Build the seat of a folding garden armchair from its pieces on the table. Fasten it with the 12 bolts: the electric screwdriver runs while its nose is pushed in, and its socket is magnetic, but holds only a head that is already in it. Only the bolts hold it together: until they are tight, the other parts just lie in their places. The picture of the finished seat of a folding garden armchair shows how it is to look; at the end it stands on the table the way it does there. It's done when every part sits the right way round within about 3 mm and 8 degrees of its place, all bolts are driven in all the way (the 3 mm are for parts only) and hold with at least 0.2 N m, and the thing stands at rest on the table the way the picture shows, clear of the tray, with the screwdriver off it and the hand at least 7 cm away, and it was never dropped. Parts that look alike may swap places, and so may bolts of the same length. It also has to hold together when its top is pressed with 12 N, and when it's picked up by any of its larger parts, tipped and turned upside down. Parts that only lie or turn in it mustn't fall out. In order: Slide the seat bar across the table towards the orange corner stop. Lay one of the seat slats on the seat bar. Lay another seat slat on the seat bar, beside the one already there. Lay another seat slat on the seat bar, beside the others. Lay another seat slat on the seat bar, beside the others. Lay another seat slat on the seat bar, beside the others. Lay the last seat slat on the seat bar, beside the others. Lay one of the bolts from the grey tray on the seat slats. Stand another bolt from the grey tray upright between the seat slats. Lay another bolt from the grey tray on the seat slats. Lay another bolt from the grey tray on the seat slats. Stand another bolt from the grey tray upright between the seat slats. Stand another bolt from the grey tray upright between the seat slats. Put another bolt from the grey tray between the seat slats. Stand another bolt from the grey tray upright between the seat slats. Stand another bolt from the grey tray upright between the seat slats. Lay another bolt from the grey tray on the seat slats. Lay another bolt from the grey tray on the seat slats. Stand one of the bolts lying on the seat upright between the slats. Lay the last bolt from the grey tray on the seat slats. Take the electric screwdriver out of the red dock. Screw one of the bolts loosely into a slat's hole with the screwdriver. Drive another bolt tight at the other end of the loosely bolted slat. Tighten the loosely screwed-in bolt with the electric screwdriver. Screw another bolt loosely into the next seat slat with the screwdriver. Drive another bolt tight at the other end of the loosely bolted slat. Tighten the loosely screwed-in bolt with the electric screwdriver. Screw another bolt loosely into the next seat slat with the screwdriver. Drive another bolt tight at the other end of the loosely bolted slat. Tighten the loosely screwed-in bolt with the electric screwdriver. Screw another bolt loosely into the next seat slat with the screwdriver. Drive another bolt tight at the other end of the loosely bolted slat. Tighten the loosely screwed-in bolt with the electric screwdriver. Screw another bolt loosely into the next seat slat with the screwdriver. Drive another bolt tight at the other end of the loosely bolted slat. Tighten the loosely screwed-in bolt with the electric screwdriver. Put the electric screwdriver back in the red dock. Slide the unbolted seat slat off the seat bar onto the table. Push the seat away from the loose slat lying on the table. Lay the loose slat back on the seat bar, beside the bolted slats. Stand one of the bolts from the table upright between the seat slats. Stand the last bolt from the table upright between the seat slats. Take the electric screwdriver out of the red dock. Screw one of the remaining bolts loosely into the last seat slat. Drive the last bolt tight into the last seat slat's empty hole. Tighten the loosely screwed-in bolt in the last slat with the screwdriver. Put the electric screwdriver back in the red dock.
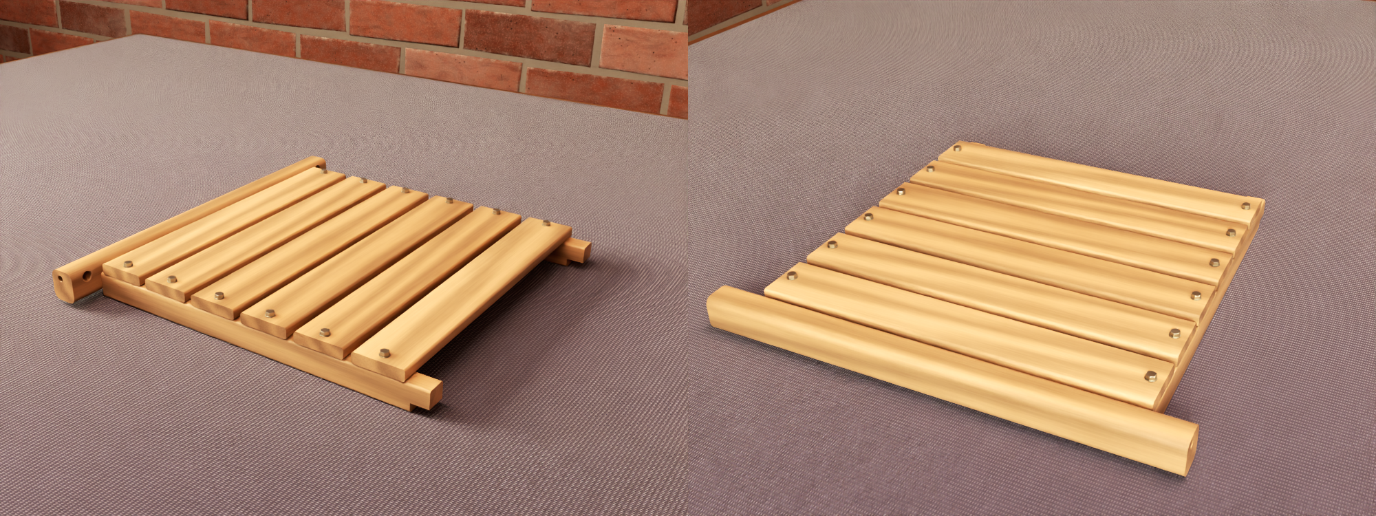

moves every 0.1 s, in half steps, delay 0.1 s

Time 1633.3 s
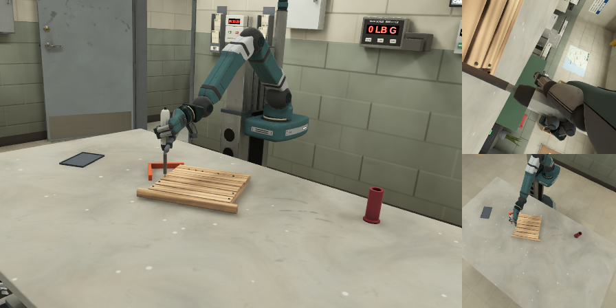C517 R446584558409534475522490403000t565596579i521532568m504533559e526509653

hold
hold
R502498500
hold
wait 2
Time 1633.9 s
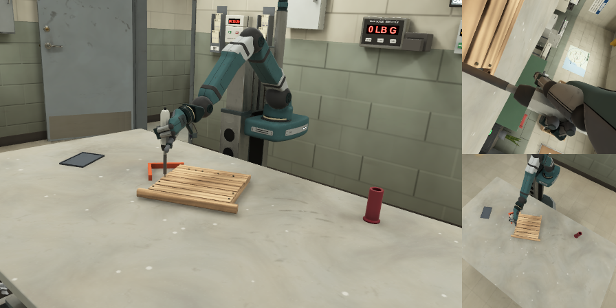C517 R446584558409534475522490403000t565596579i521532568m504533559e526509653

hold
hold
hold
hold
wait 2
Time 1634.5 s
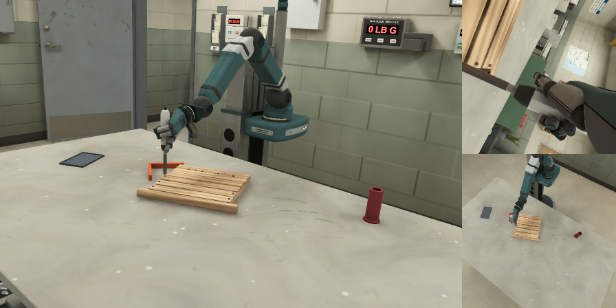C517 R446584558409534475522490403000t565596579i521532568m504533559e526509653

hold
hold
hold
hold
hold
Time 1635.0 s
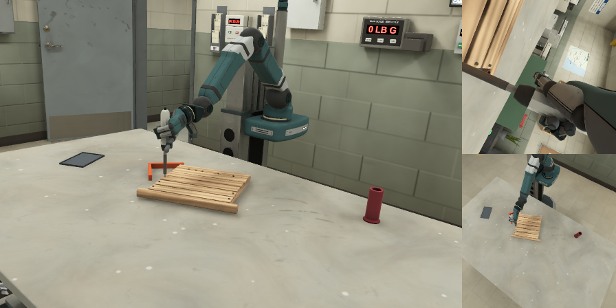C517 R446584558409534475522490403000t565596579i521532568m504533559e526509653

hold
hold
hold
hold
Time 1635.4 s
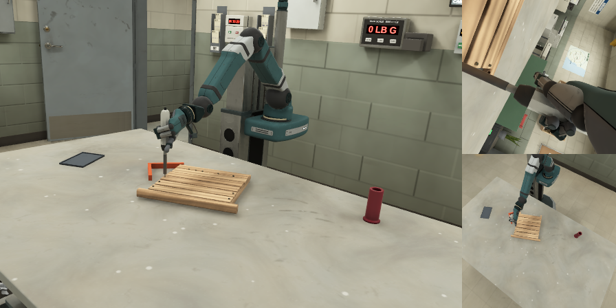C517 R446584558409534475522490403000t565596579i521532568m504533559e526509653

hold
hold
hold
hold
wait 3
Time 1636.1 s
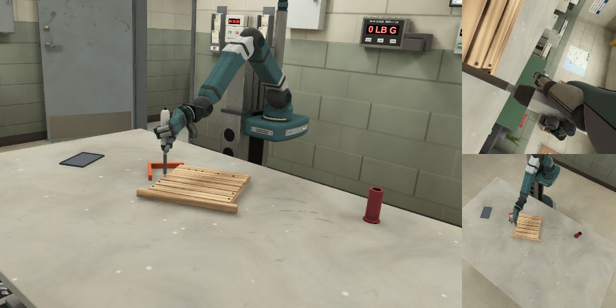C517 R446584558409534475522490403000t565596579i521532568m504533559e526509653

hold
hold
hold
hold
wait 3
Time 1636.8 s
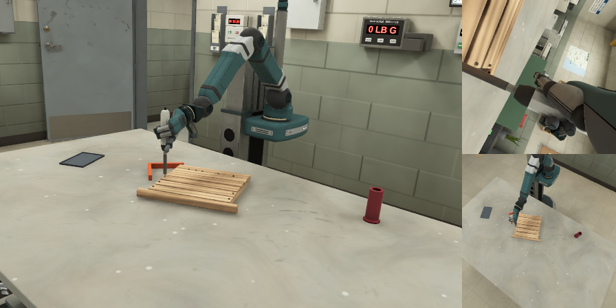C517 R446584558409534475522490403000t565596579i521532568m504533559e526509653

hold
hold
hold
hold
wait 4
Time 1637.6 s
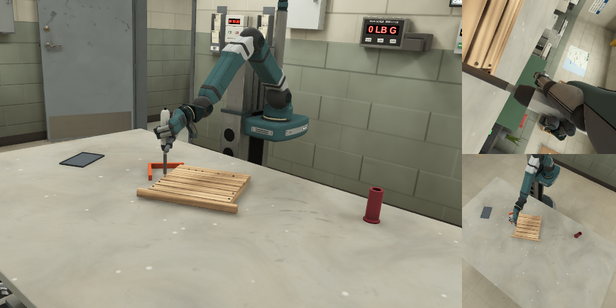C517 R446584558409534475522490403000t565596579i521532568m504533559e526509653

hold
hold
hold
hold
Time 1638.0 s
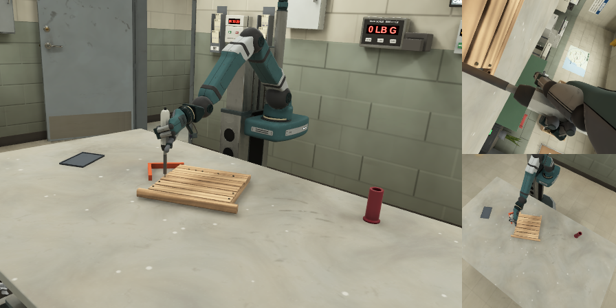C517 R446584558409534475522490403000t565596579i521532568m504533559e526509653

hold
hold
hold
hold
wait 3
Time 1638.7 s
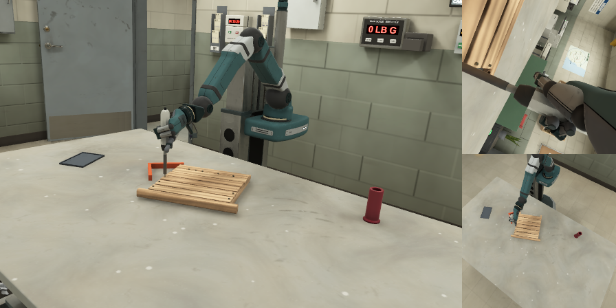C517 R446584558409534475522490403000t565596579i521532568m504533559e526509653

R502500498
hold
R502500498
R502500498
R502502498
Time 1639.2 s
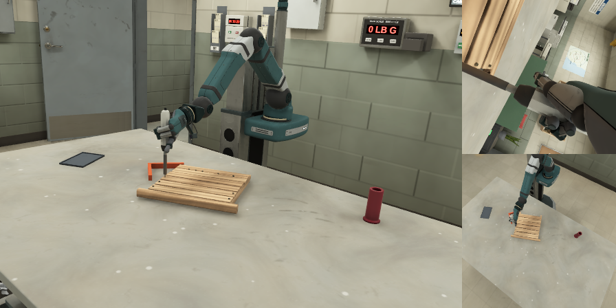C517 R446584558409534475523490403000t565596579i521532568m504533559e526509653

R502502498500500500500
R502500500
hold
R502500502
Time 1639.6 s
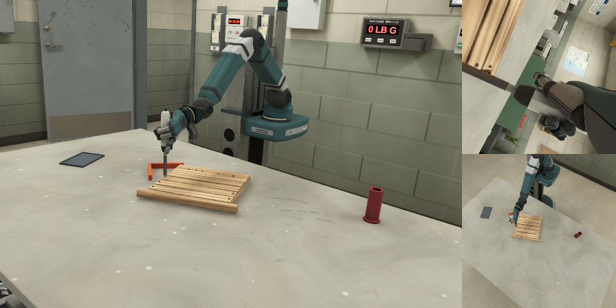C517 R446584558409534475523490403000t565596579i521532568m504533559e526509653

hold
R502502500
hold
R500502500
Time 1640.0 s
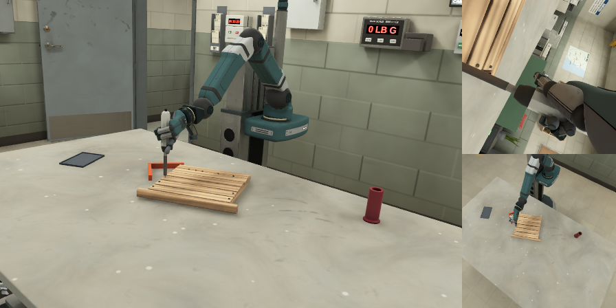C517 R446585558409534475523490403000t565596579i521532568m504533559e526509653

hold
hold
hold
hold
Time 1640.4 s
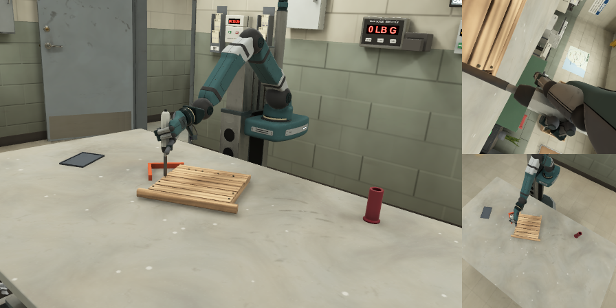C517 R446585558409534475523490403000t565596579i521532568m504533559e526510653

hold
hold
hold
hold
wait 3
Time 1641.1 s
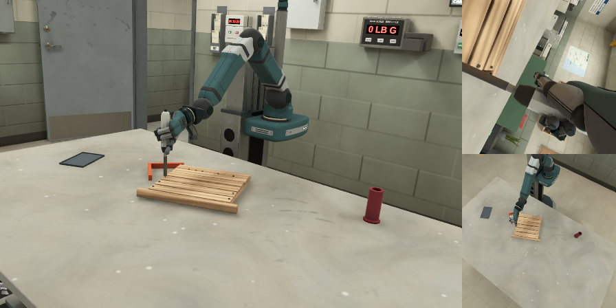C517 R446585558409534475523490403000t565596579i521532568m504533559e526510653

hold
hold
hold
hold
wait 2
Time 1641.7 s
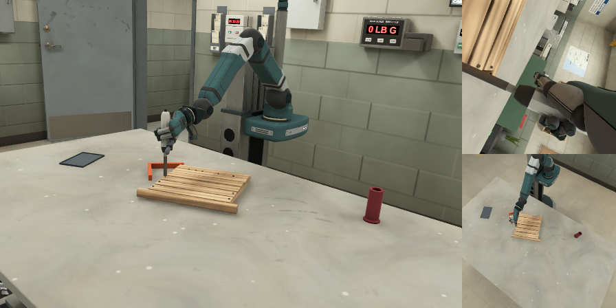C517 R446585558409534475523490403000t565596579i521532568m504533559e526510653

hold
hold
hold
hold
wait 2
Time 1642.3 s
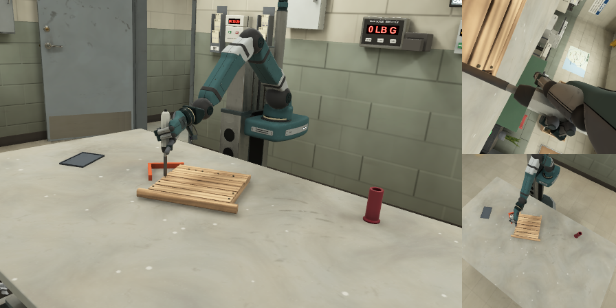C517 R446585558409534475523490403000t565596579i521532568m504533559e526510653

hold
hold
hold
hold
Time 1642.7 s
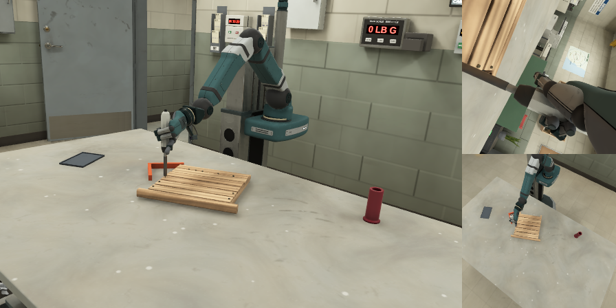C517 R446585558409534475523490403000t565596579i521532568m504533559e526510653

hold
hold
hold
hold
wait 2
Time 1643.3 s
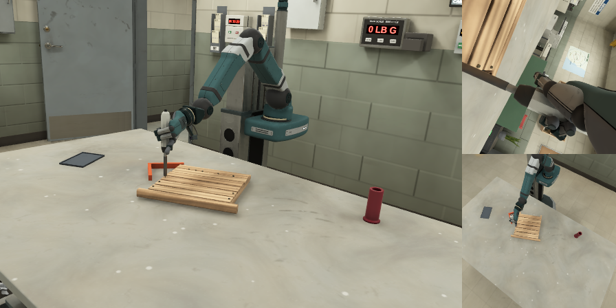C517 R446585558409534475523490403000t565596579i521532568m504533559e526510653

hold
hold
hold
hold
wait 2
